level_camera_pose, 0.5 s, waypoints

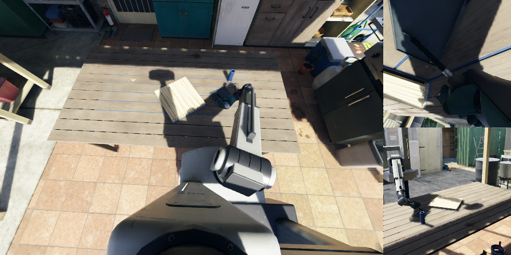R 183 819 515, -97 -12 -19, -8 97 -22, 0, tips 35 66 102, 18 32 74, 5 29 74, -8 26 68, -20 28 68. Base. Camera 884, 0 93 36, 100 0 0
R546705379403488481492597478000t500500500i500500500m500500500r500500500l500500500 B500500500

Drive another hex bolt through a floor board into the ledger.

R546705379403485482489597477000t499501499i501500500r499501488l501501481
